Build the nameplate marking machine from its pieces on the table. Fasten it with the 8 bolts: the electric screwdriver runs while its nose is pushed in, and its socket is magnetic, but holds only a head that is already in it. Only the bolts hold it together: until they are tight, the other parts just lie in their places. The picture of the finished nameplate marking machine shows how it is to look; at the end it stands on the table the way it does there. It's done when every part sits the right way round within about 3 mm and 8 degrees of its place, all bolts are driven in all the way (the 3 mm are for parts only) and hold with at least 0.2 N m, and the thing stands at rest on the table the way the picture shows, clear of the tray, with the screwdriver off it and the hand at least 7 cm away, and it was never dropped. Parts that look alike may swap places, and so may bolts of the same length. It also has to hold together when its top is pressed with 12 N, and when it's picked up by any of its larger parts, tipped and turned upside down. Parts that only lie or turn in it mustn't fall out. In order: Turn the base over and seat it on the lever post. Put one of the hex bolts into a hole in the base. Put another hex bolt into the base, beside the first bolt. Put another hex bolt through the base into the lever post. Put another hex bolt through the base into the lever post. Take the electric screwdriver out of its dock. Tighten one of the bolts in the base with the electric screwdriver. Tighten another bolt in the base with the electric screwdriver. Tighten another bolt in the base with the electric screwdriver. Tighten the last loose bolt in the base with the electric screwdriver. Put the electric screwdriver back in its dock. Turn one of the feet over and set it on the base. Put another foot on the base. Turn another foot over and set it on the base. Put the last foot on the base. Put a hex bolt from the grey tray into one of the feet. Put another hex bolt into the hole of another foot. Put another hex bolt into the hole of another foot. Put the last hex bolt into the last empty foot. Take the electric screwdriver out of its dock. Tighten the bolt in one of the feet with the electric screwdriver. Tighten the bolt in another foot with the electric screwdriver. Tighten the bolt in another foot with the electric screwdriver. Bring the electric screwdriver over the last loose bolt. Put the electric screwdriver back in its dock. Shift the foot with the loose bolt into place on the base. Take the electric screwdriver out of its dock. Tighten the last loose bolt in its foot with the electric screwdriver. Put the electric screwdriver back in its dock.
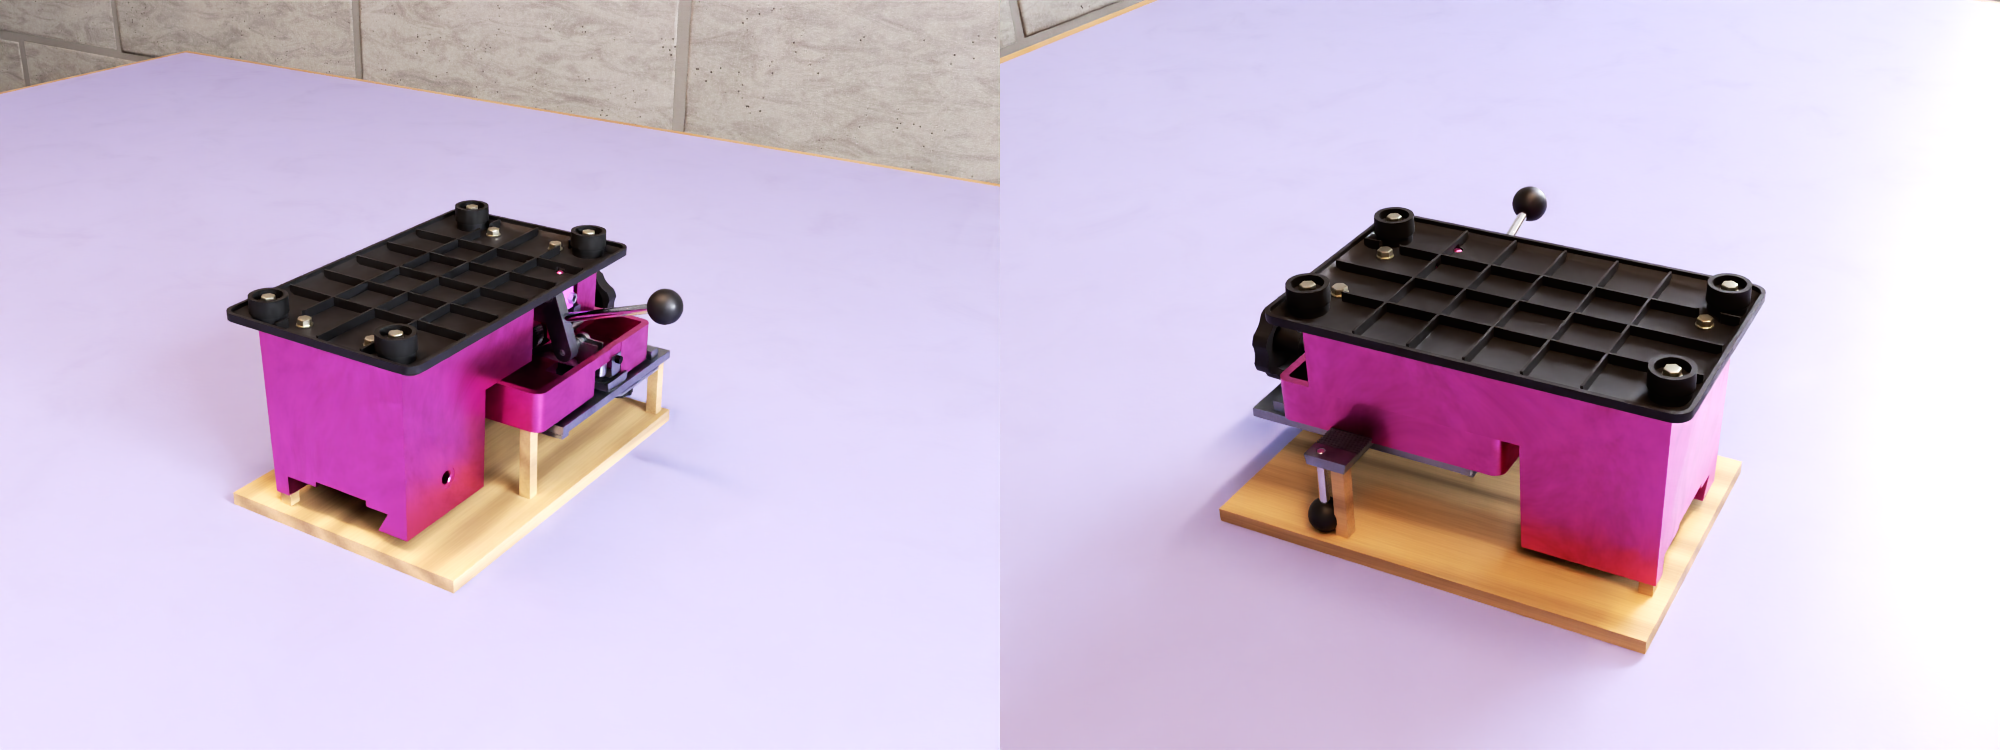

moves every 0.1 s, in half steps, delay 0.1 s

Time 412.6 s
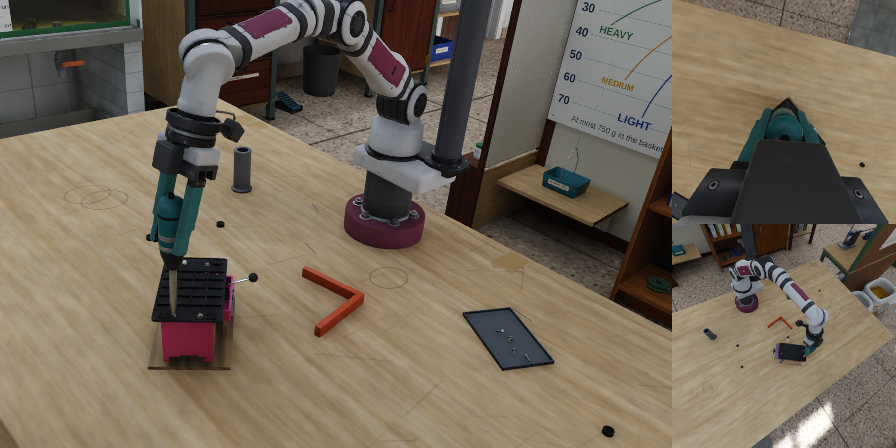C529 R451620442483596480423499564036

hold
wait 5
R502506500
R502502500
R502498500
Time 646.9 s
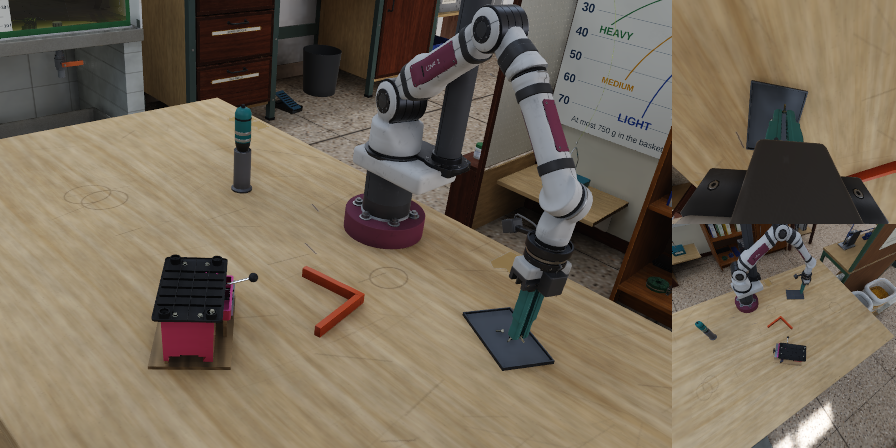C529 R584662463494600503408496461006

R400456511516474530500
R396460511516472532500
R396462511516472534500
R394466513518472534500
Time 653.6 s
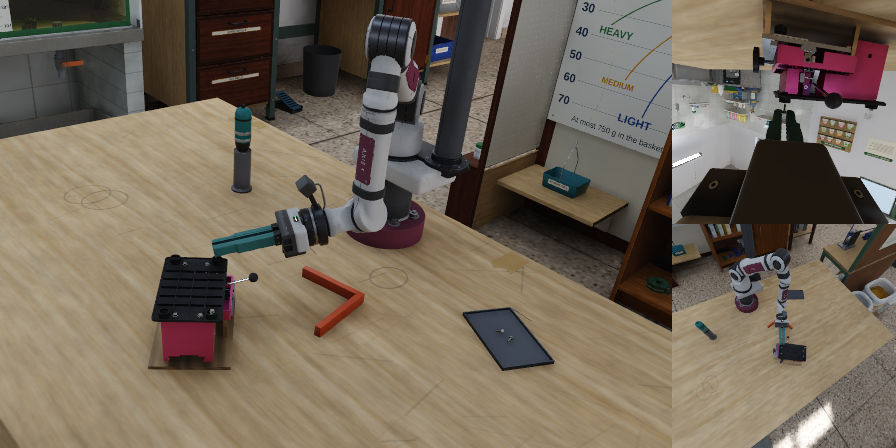C529 R461643479405521478523500403006

R500506500
R500504500
R500504500
hold
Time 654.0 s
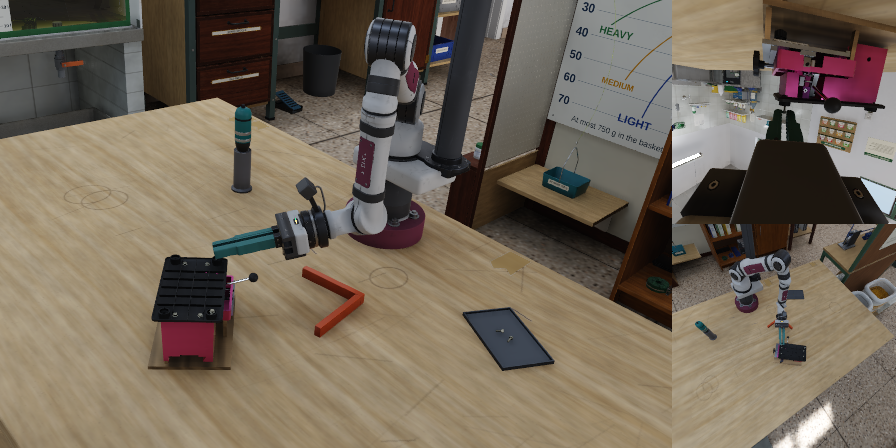C529 R461644479405521478523500403006

R500502500
R500502500
R500504500
R500504500
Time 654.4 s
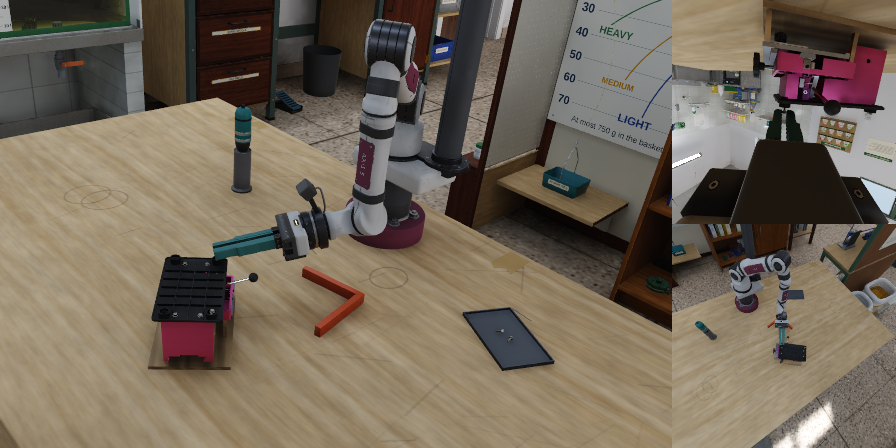C529 R461644479405521478523500403006

R500506500
R500506500
hold
hold
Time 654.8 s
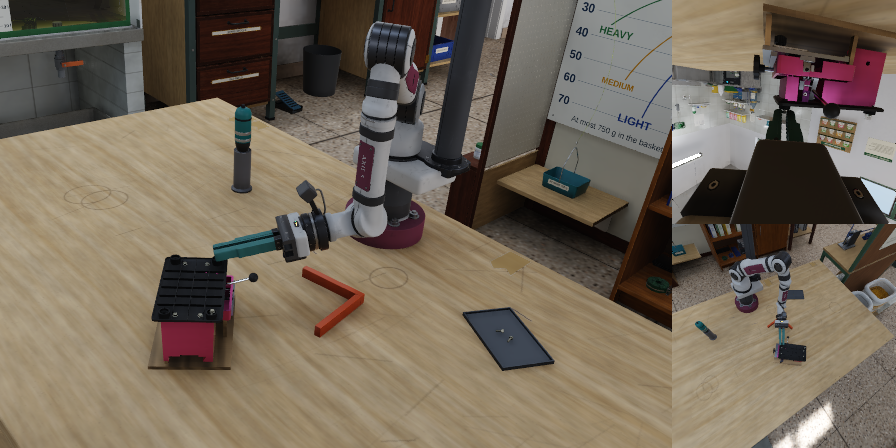C529 R461645479405521478523500403006

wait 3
R500500500500500500515
R500500500500500500504
hold
hold
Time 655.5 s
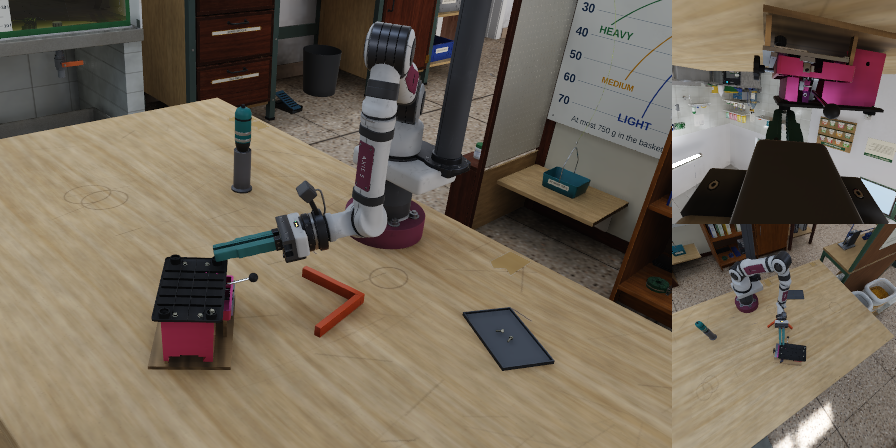C529 R461645479405521478523500403010

hold
hold
hold
hold
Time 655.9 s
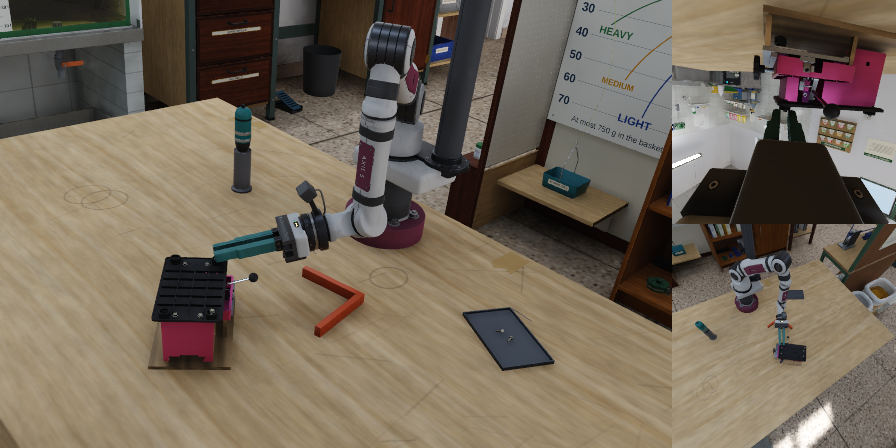C529 R461645479405521478523500403010

hold
hold
hold
hold
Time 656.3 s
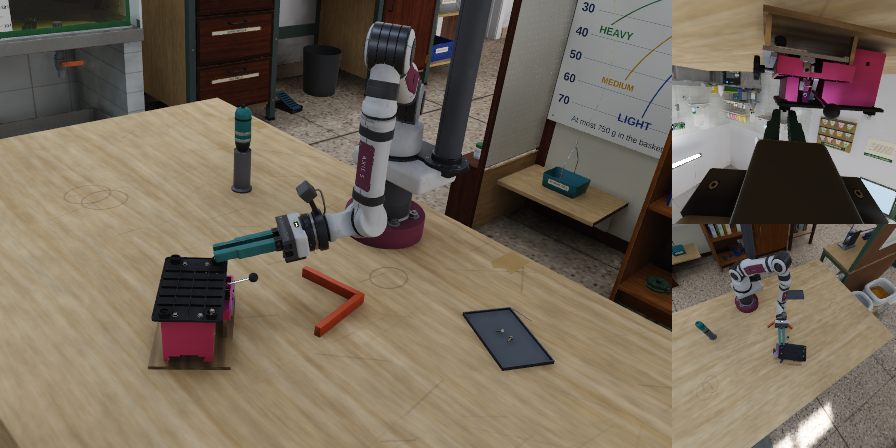C529 R461645479405521478523500403010

hold
hold
hold
hold
